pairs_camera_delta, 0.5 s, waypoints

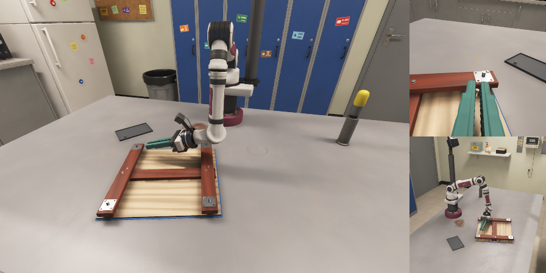R -193 30 677, -93 15 32, 20 -51 83, 6. Camera 434, -2 -85 -52

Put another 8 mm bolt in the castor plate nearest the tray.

position x=-18 y=-3 z=+5 grip=-6
